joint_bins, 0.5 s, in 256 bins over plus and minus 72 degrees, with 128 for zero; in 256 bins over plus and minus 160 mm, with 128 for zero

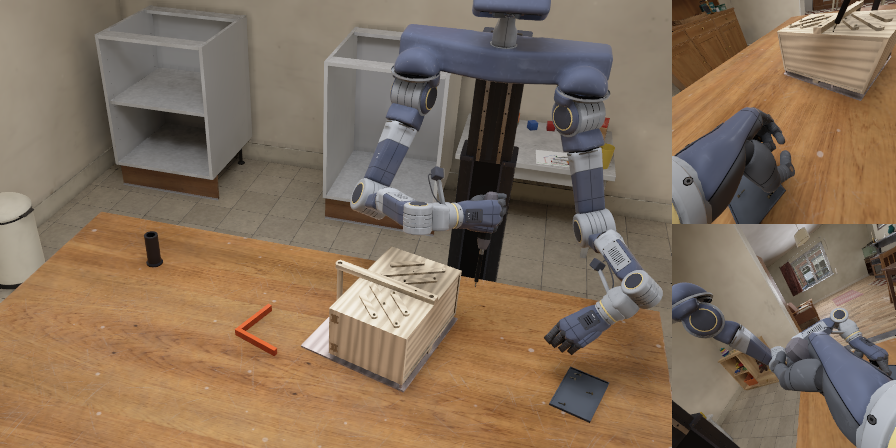R joints 16 38 -47 81 113 -94 -3, 316 56 353, -91 31 -29, 26 94 21, 0, tips 35 64 103, 20 38 67, 6 37 67, -10 33 63, -22 31 60. L joints 44 28 -28 67 56 -93 -53, 459 243 87, -29 -30 -91, -71 71 -1, 3, tips 18 -34 107, 18 -60 108, 6 -43 74, -10 -40 66, -21 -39 60. Torso joints 652. Base. Camera 1864 80 1230, -81 -23 -53, -28 96 2

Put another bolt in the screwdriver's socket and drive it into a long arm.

146 116 135 129 146 127 159 0 128 128 128 128 128 128 128 128 128 128 128 128 128 128 128 128 128 128 128 128 128 128 9 128 128 128 128 128 128 128 128 128 128 128 128 128 128 128 128 128 128 128
